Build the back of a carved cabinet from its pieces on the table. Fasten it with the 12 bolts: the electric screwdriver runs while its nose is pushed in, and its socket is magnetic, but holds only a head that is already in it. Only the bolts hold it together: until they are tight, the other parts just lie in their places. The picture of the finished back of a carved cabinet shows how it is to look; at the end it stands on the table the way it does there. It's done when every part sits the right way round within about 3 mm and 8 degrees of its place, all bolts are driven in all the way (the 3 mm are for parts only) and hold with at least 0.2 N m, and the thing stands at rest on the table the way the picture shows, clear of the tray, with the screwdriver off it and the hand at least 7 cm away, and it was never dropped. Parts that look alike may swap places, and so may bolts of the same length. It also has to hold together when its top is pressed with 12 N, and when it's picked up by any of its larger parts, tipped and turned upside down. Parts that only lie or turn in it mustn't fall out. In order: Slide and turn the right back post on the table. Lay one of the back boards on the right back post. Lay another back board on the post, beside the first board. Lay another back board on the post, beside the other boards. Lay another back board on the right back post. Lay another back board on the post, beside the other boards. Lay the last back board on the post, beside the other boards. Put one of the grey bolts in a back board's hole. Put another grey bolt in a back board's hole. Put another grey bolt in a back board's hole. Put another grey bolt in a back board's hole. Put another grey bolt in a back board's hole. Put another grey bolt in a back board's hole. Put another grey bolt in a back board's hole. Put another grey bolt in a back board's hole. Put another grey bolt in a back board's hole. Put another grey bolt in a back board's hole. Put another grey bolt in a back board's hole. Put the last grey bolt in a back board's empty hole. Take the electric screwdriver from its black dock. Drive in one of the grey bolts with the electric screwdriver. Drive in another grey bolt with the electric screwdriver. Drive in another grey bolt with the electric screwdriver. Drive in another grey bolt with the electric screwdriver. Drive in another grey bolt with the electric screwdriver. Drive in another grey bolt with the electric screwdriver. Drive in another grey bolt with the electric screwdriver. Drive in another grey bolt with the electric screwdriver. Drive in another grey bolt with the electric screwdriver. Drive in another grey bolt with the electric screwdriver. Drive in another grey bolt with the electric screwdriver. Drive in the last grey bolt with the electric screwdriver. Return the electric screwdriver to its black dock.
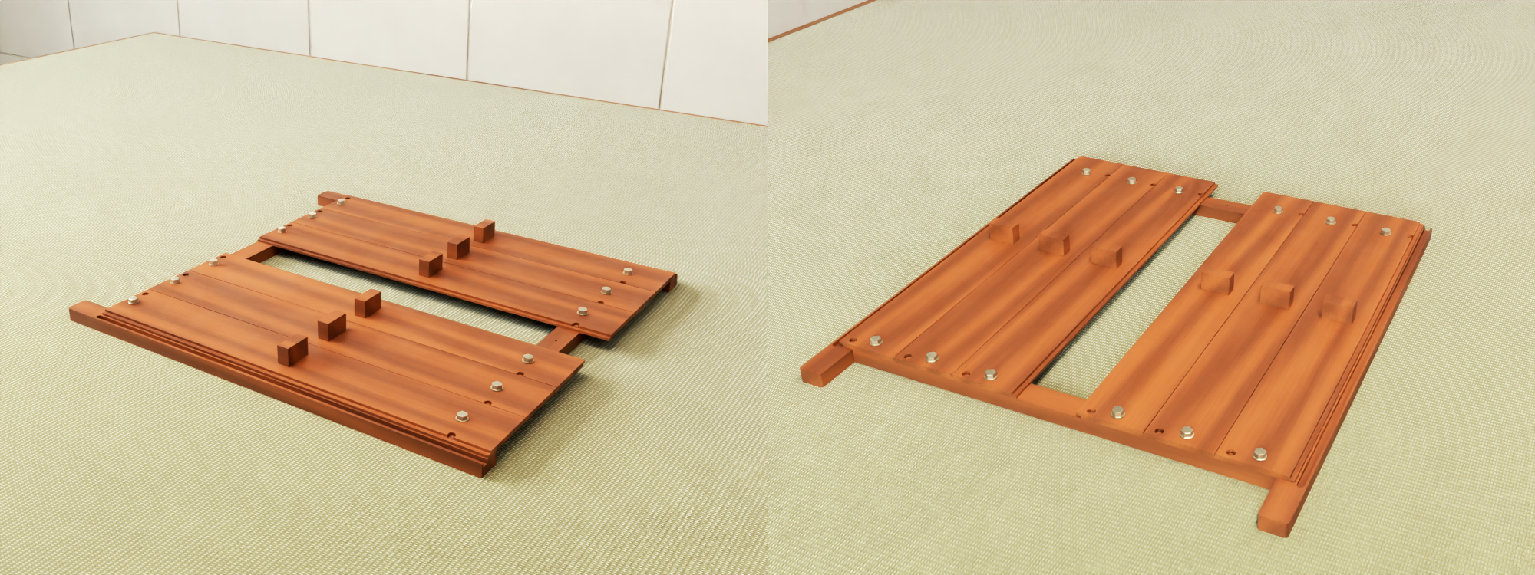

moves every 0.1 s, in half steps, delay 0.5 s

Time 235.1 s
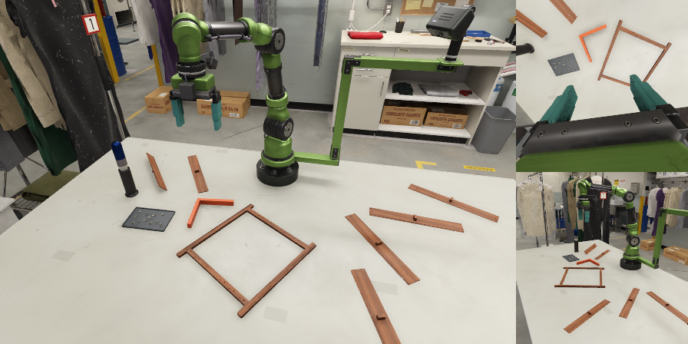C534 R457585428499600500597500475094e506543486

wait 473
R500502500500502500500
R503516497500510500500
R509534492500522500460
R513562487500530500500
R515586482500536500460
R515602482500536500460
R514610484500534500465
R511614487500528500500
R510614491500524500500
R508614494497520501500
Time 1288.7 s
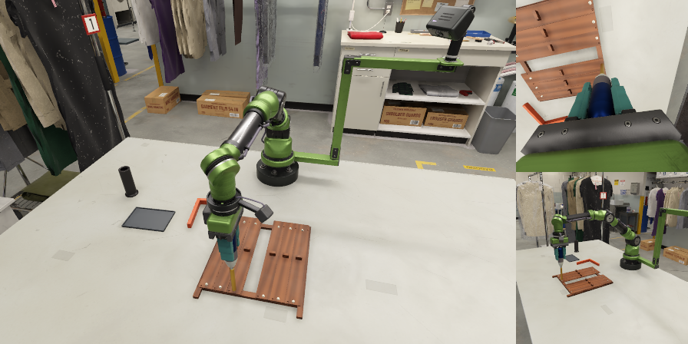C534 R479633363502600499477499403034e504572436

R501518503
R501518503
hold
R501516503
hold
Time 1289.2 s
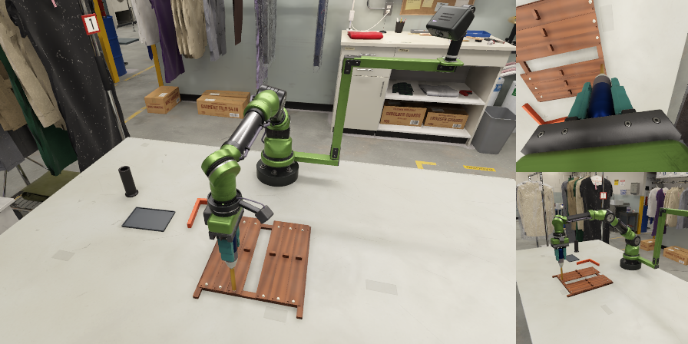C534 R479634364502600499477499403034e505572437

R501516503
hold
R501516503
R501518503
hold
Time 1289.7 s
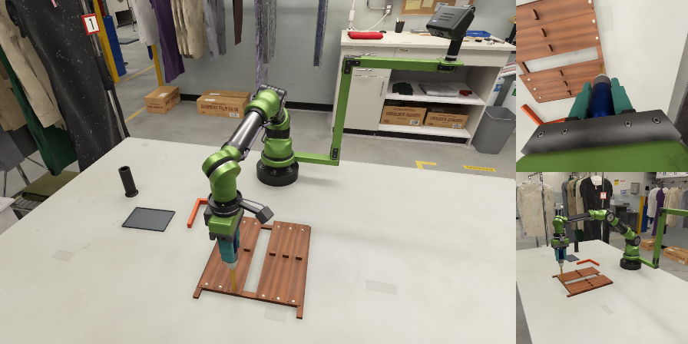C534 R479635364501600498477498403034e505571437

hold
R501518503
hold
R501518503
hold
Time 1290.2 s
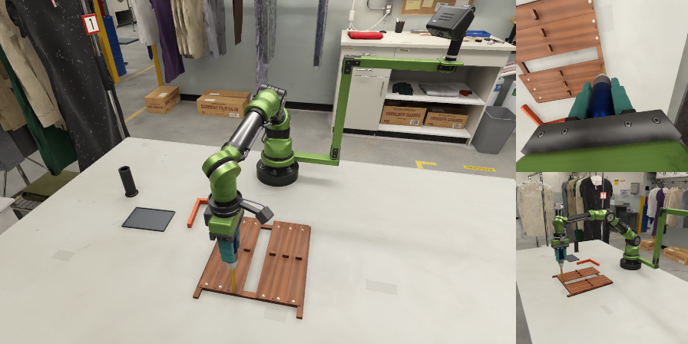C534 R479635364501600498477498403034e505571437

R501518503
hold
R501518503
hold
R501518503
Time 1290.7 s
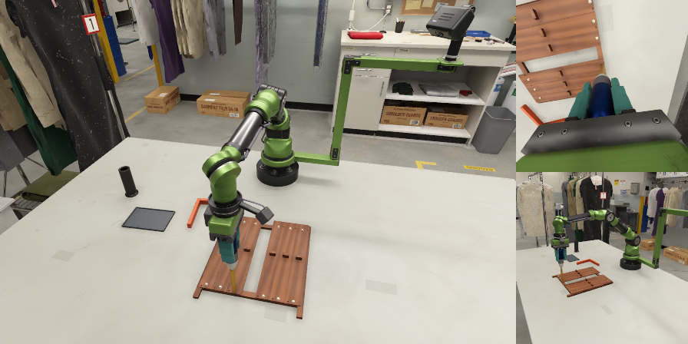C534 R479635364501600498477498403034e505571437

hold
R501518503
hold
R501520503
hold
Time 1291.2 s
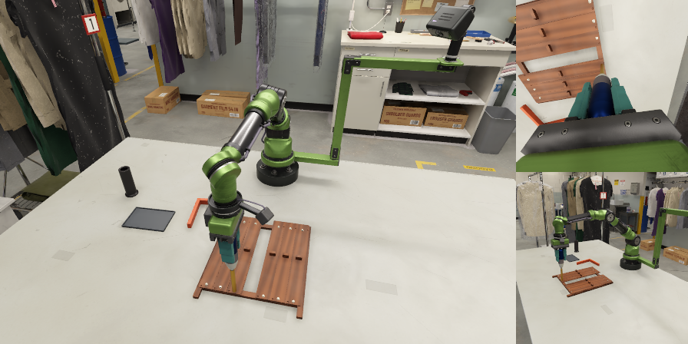C534 R479635364501600498477498403034e505571437

hold
hold
hold
hold
hold
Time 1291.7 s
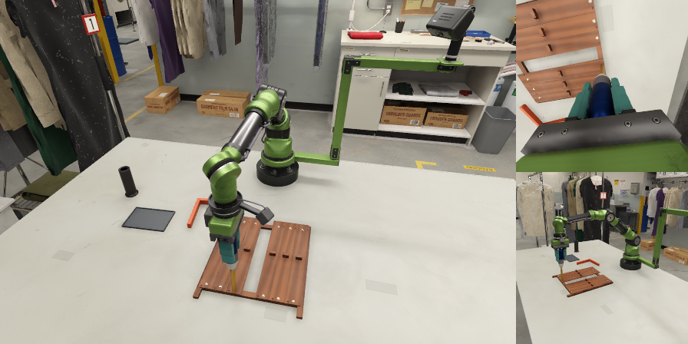C534 R479636364501600498478498403034e505571437

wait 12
R501518503
R500506500
R496494499
R487494506495500490500
R476500515488500479500
R466502520484500473500
R462506523483500471500
R460510524481500470500
R462514525481500470500
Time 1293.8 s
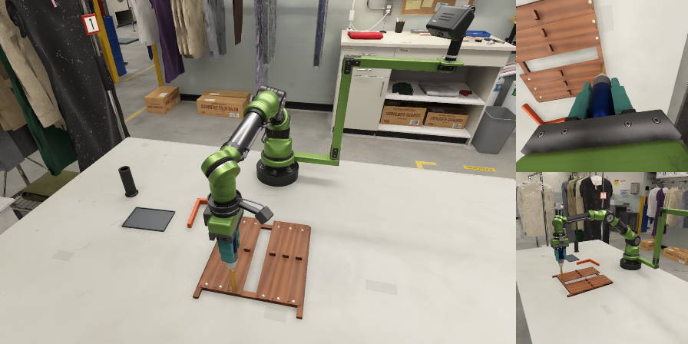C534 R479635364502600499477499403034e505572437

R462516523481500470500
R467516522482500473500
R480506514489500483500
R494494506
R500484500
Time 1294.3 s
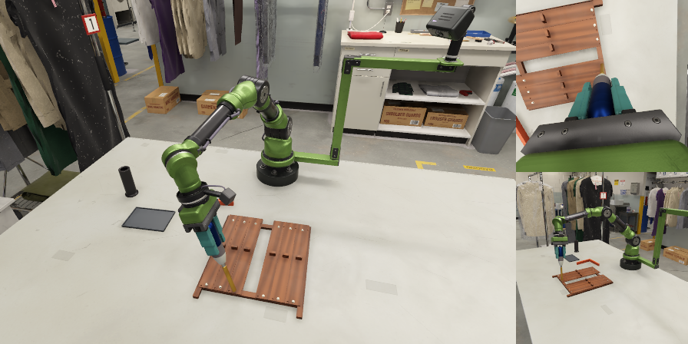C534 R469636369529594482476489404034e493567444

R500478500501500503500
R506470496507500511500
R511466493516500522500
R517468489522500535500
R522474486526500543500
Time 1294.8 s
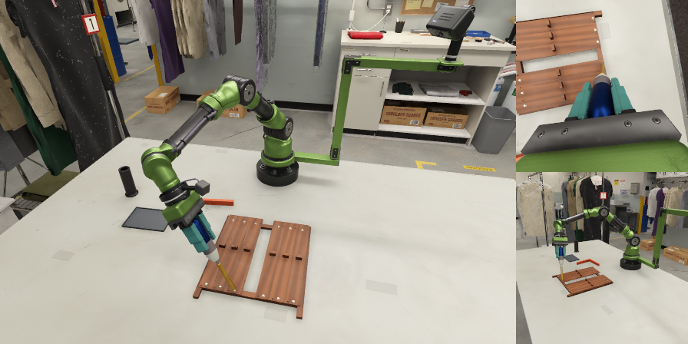C534 R464638373544586473474483405034e483568449

R522482484526500541500
R520492486522500535500
R514504490515500524500
R510508495509500516500
R503508499
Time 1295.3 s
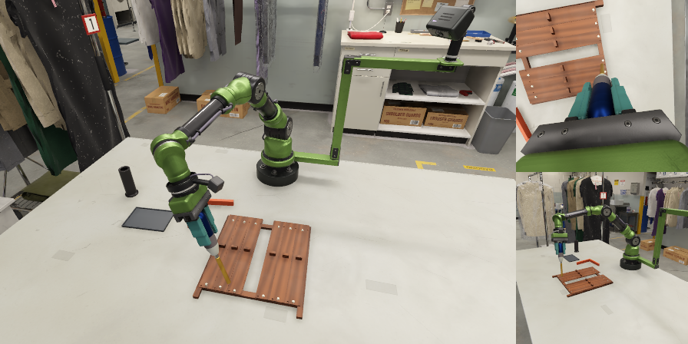C534 R467631371526595484477490403034e490566447

hold
hold
hold
hold
hold
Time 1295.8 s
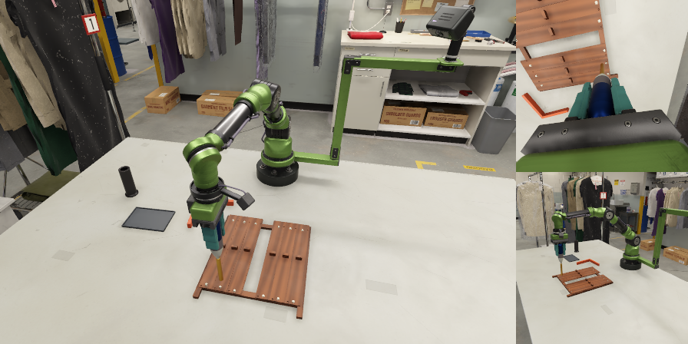C534 R471630369501600499478499403034e501569440

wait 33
R499500496
R498502487
R497504484
R499504485
R499504489
R499506496
R500506500
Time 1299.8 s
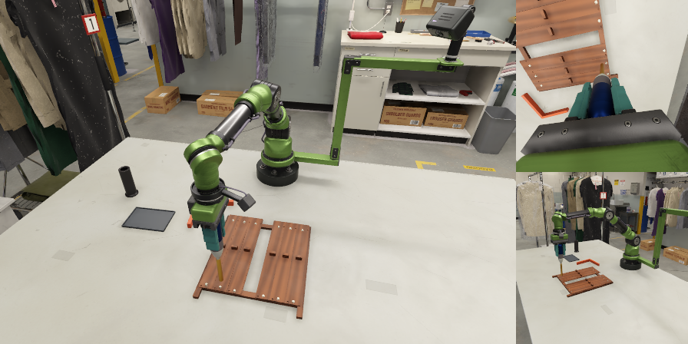C534 R471631368501600499478499403034e501569440

R499506502
R501506503
R501510503
R501512503
R501514503
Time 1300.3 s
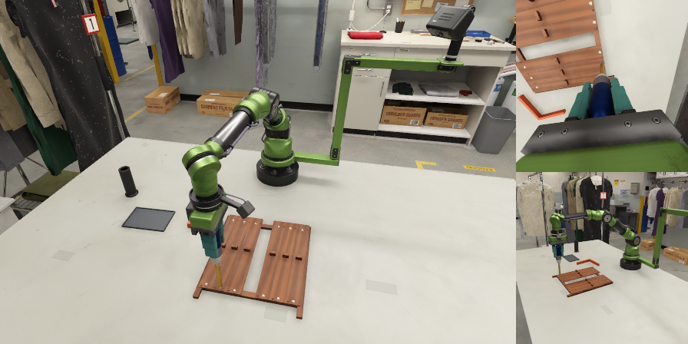C534 R470632365501600499478499403034e500573437

R501514503
R501514503
R501516503
R501516503
R501516503
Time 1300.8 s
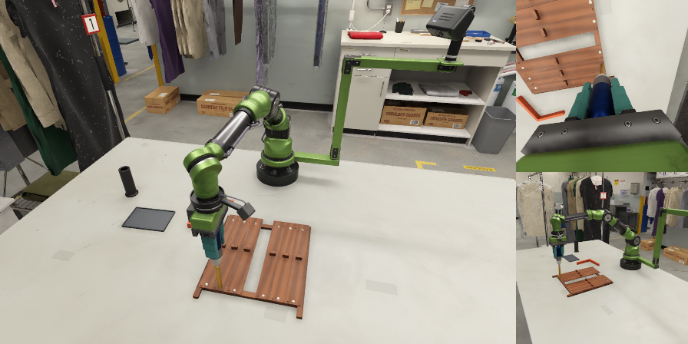C534 R470634366501600498478499403034e500572438

hold
R501518503
hold
R501518503
R501520503
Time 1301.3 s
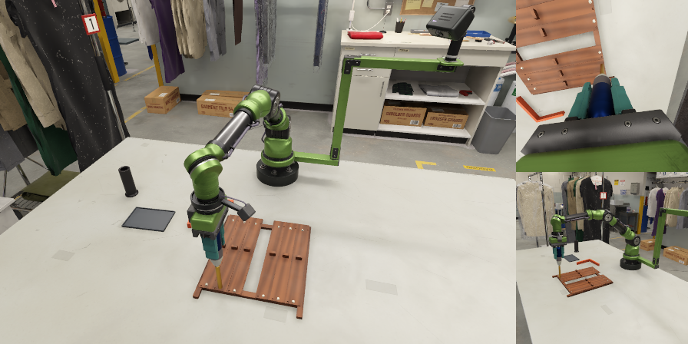C534 R470635366501600498478498403034e500572438

hold
R501520503
R501522503
hold
R501522504
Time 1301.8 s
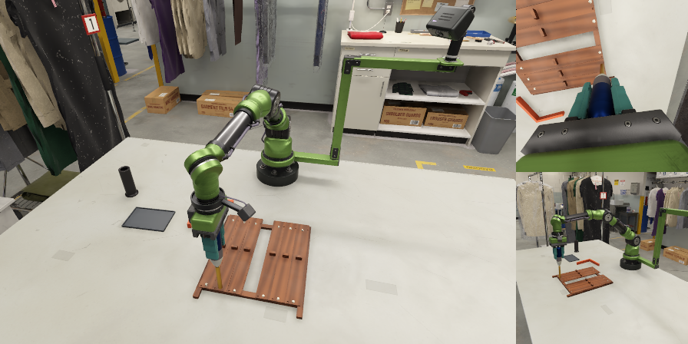C534 R470635366501600498478498403034e501572438

hold
R501524503
hold
hold
hold
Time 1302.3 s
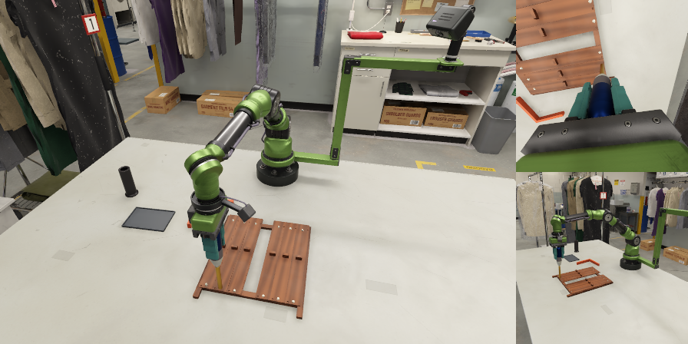C534 R470635366501600498478498403034e501572438

hold
R501524504
hold
hold
hold
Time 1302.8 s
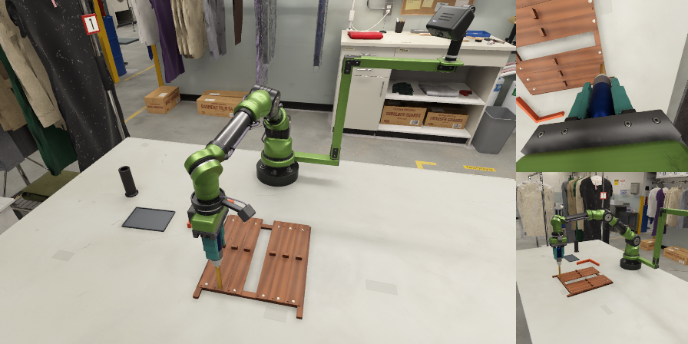C534 R470635366501600498478498403034e501572438

R501524503
hold
hold
hold
hold
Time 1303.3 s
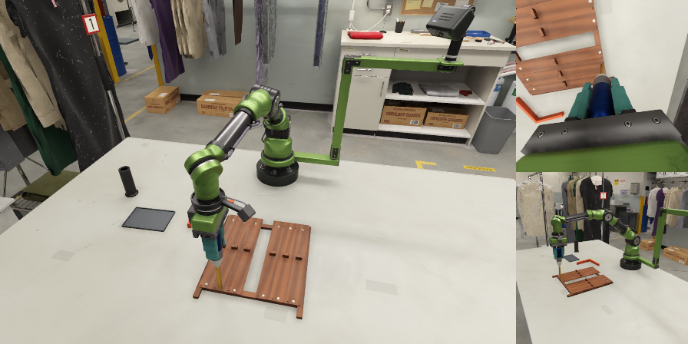C534 R470636366501600498478498403034e501572438

hold
hold
hold
Re510508491
hold
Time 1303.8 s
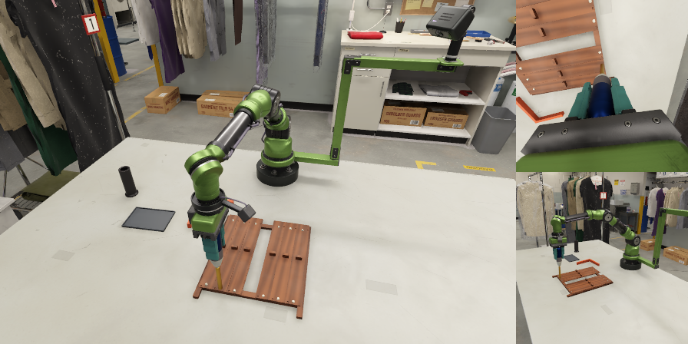C534 R470636366501600498478498403034e501572438

hold
hold
hold
hold
hold
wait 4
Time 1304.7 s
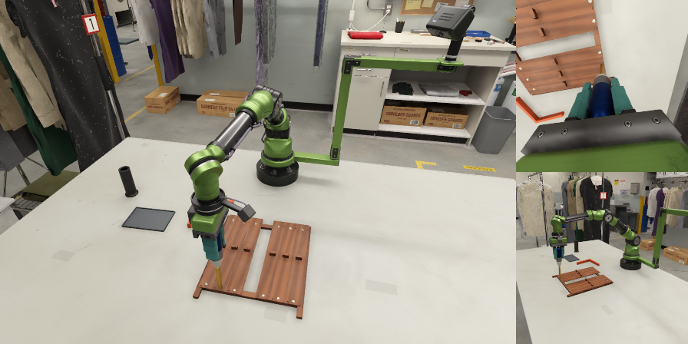C534 R470636366501600498478498403034e502572437

hold
R501522503
R500510500
R496496499
R485494506495500490500
R474502514488500479500
R465506522484500473500
R464510524483500471500
R464510526481500470500
R464514524481500470500
R464516524483500471500
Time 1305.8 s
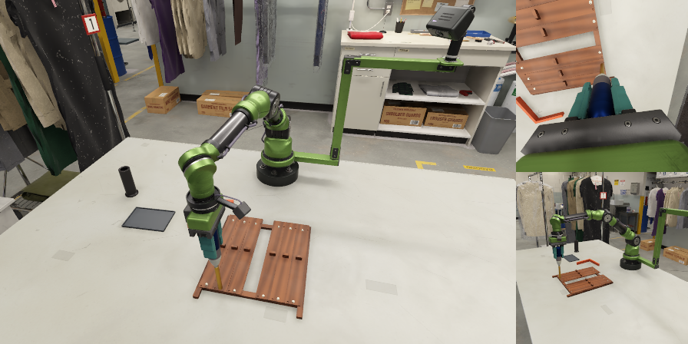C534 R468635367506600496478497403034e500572437

R468516521484500473500
R478506514489500483500
R492494506
R500484500
R501478498501500503500
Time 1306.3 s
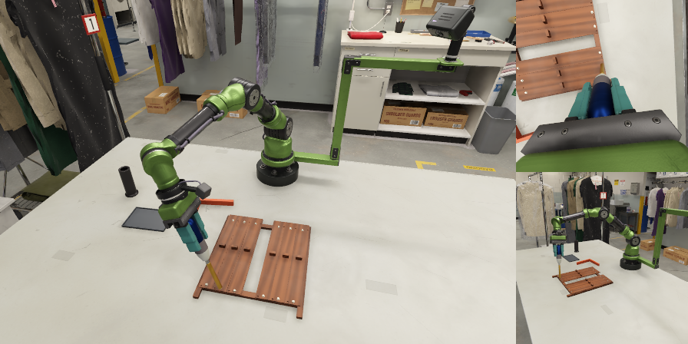C534 R458637373534592478476486404034e487569445

R504468495507500511500
R511462493516500522500
R518466489522500533500
R524476487526500541500
R522484486526500541500
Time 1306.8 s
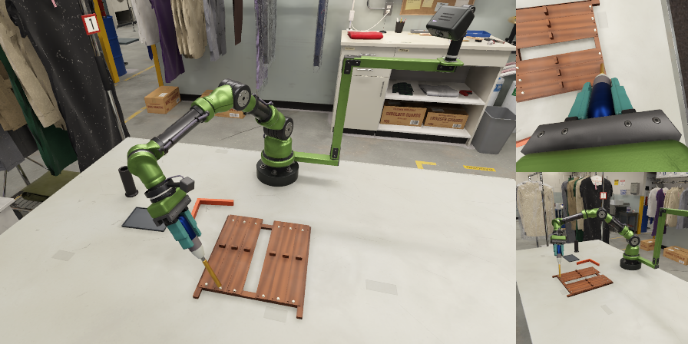C534 R455637375543586473474483405034e480571448

R519490488522500535500
R511502491515500524500
R508510494509500516500
hold
R501502498
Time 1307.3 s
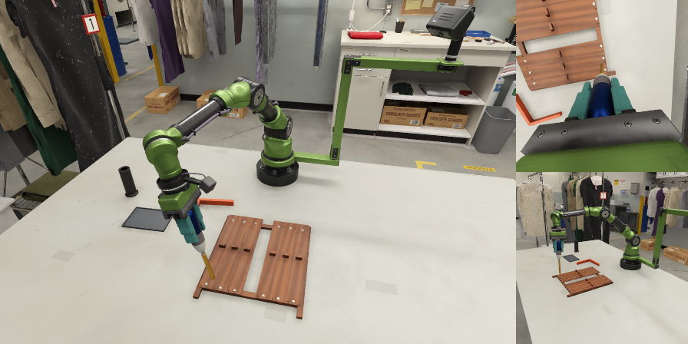C534 R459629373518598489477493403034e490569444

hold
hold
hold
hold
hold
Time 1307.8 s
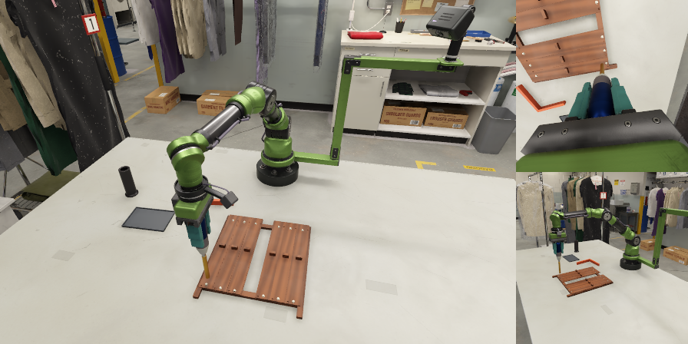C534 R462630371501600499478499403034e498571440

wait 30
R501498498
R499502491
R497504484
R497506484
R498506489
R498506495
R498506499
R499506502
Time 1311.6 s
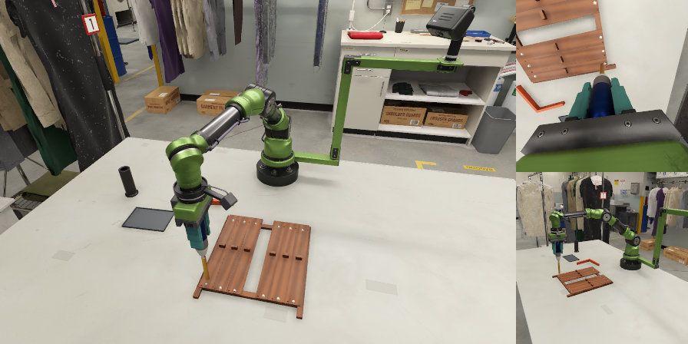C534 R461631370501600499478499403034e497572439

R502506501
R504508501
R501510503
R501512503
R501514503
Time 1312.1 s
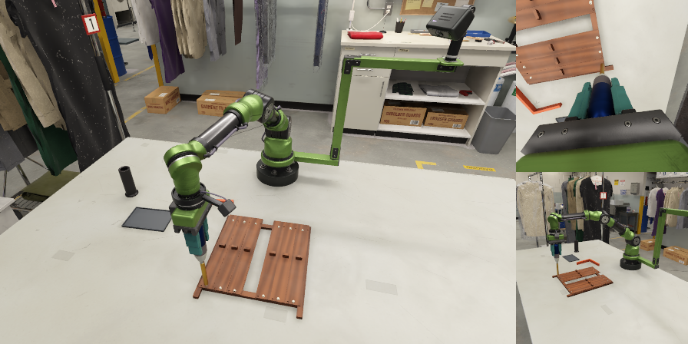C534 R461633368501600499478499403034e496575437

R501516503
R501516503
R501516503
R503518503
hold
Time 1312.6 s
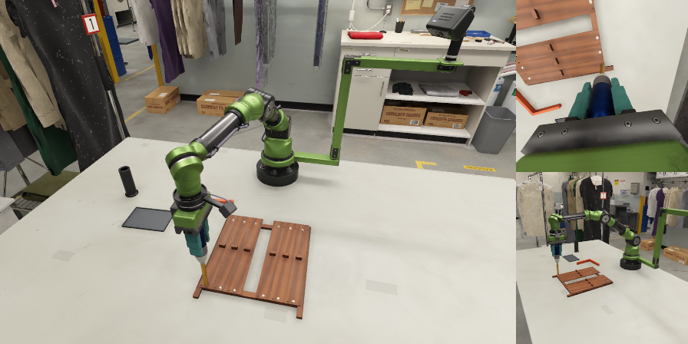C534 R461634368501600498478499403034e496574437

R501520503
R501520503
R501522503
R502524505
hold
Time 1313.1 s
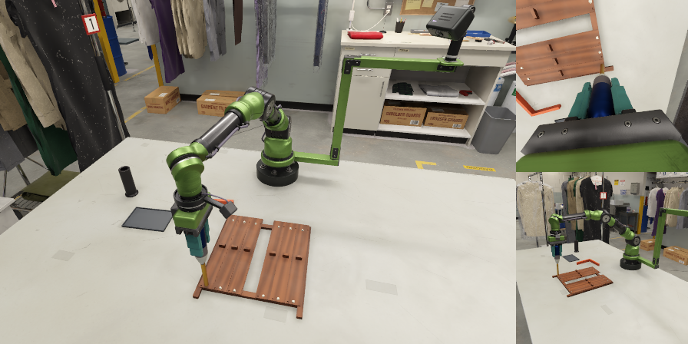C534 R461635368500600498478498403034e497573438

R503526503
R503526503
R502528505
hold
R502530505
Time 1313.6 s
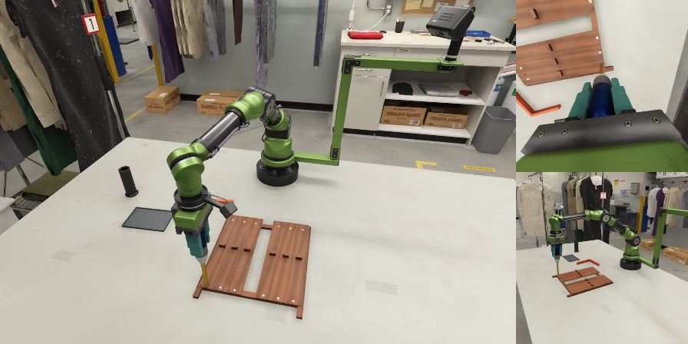C534 R461635368501600497478498403034e497573438

hold
hold
hold
hold
R503526503
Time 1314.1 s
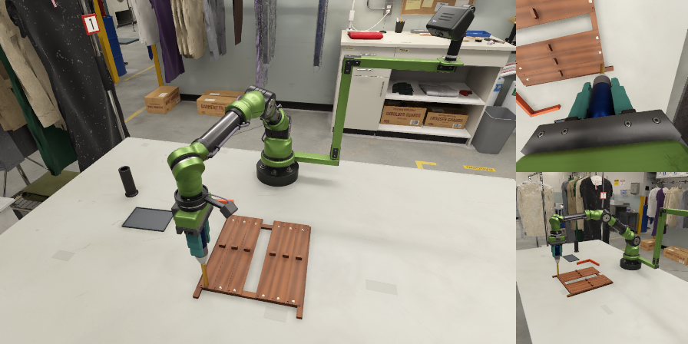C534 R461635368500600497478497402034e497573438

hold
hold
R502526505
hold
hold
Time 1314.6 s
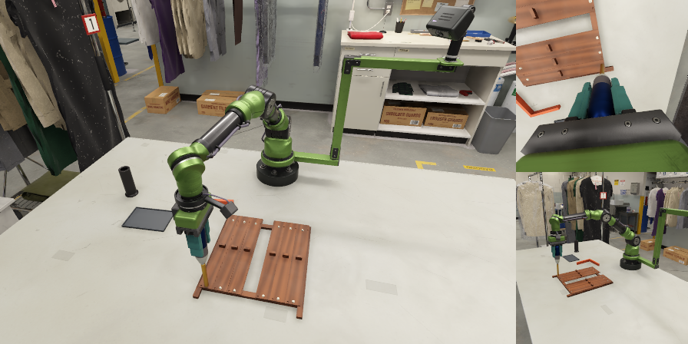C534 R461635368500600497478497402034e497573438

hold
hold
hold
R502526505
hold
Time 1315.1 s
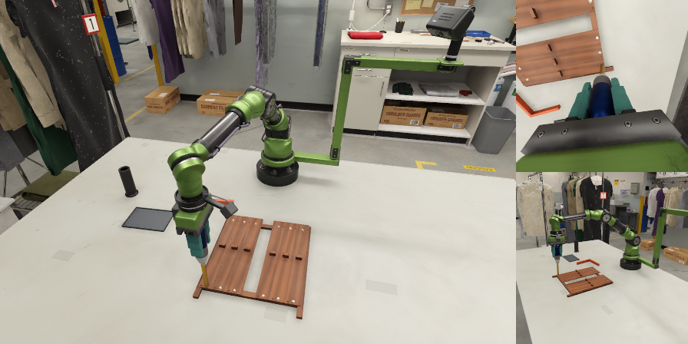C534 R461636368500600497478497402034e497573438

hold
hold
hold
hold
hold
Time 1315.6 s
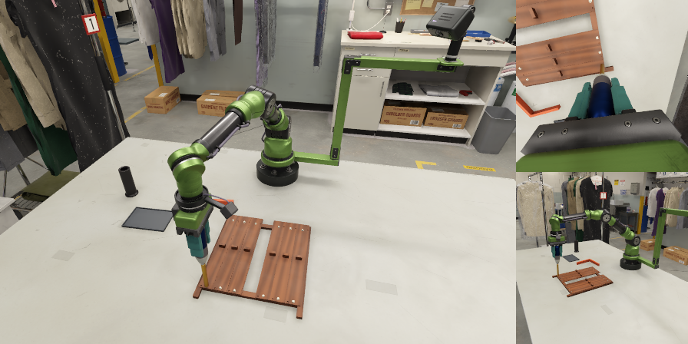C534 R461636368500600497478497402034e497573438

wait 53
R503522503
R501506498
R499490497
R499490510492500499500
R500496525477500500500
R504498537467500503500
R506500544466500505500
R505506546465500503500
R505512546465500503500
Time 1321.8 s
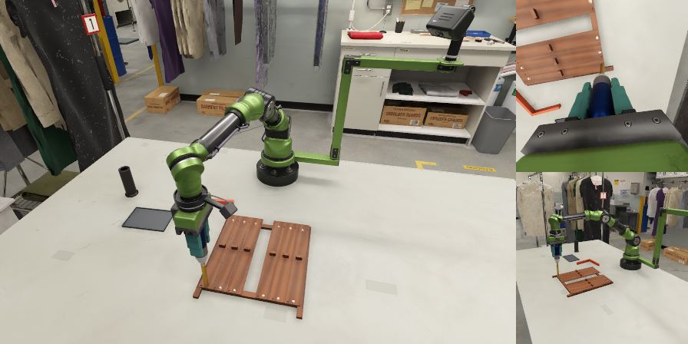C534 R461635368501600499478499403034e497574437

R506516544465498503500
R505514540467500503500
R504504527480500502500
R500492513
R499482502
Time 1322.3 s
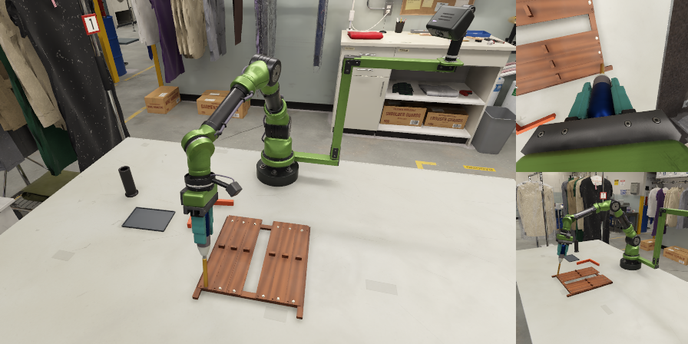C534 R462635377498595470478470407034e502555456

R497476501
R494460506
R485444514502498501500
R472430526504494501500
R460422537506490500500
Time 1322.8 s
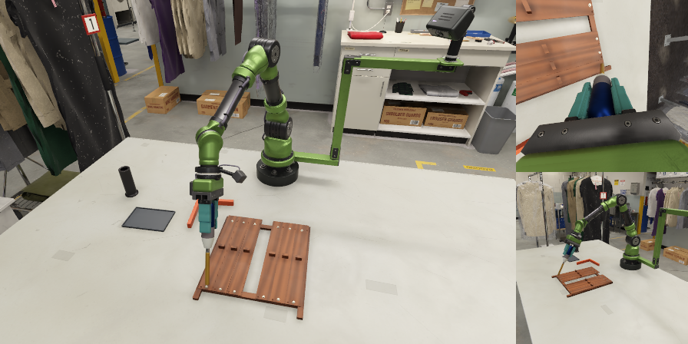C534 R463638385496586450480450416034e502548470

R446424545508488501500
R438430551508486501500
R433442559510482501500
R429454566512480502500
R425472569513478505500
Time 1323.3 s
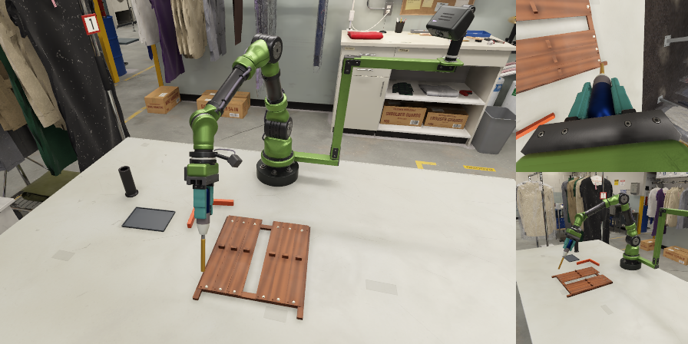C534 R460626388497587451481452415034e504546474

R422484573513478505500
R420490574515476505500
R420492574515474505500
R421492574514474507500
R421492576516474508500
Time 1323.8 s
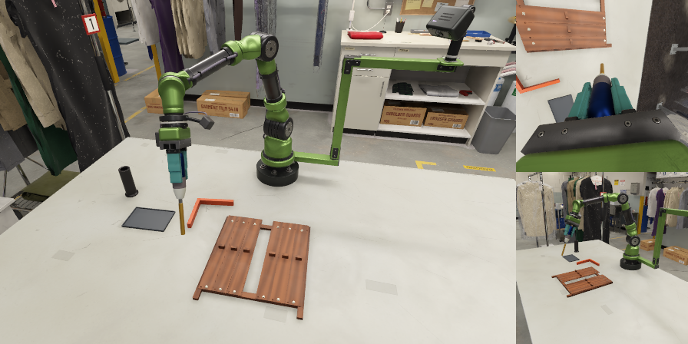C534 R444609403503591459495460409034e500546477

R423492577516472510500
R425494578516472510500
R425494578513472511500
R426496580513474511500
R427496583513474513500
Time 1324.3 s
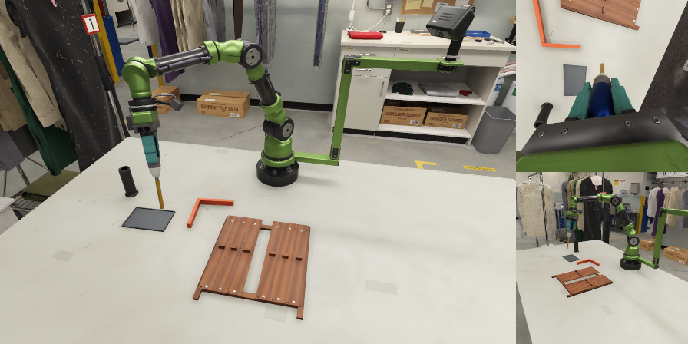C534 R423606423506596473517473405034e488550475

R428498585513474513500
R432498587511476512500
R438500582511478512500
R448498571509480510500
R458500560506484508500
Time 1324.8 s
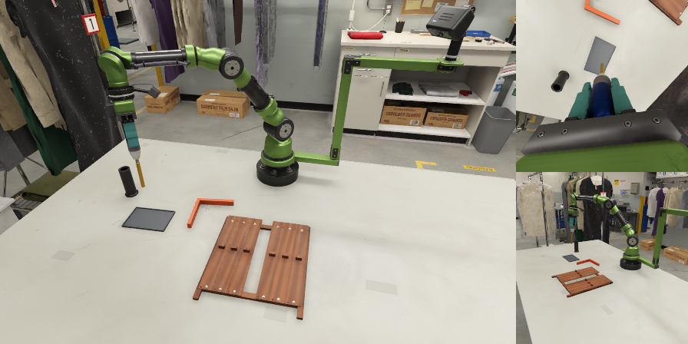C534 R403605444502599488542488410034e474557475

R468502544504490506500e483514507
R478502528502494505500
R489502513501496503500
hold
hold
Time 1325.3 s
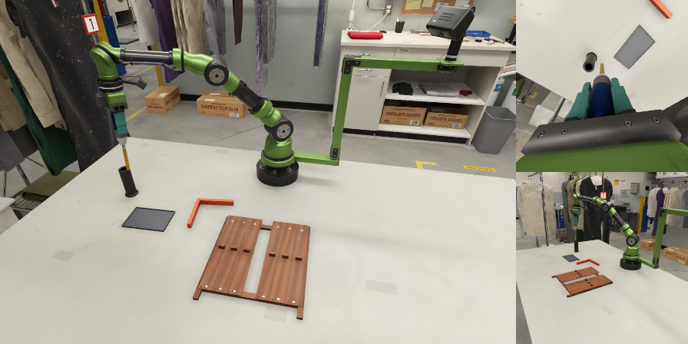C534 R386604465494600497561502421034e464563480

hold
hold
hold
hold
hold
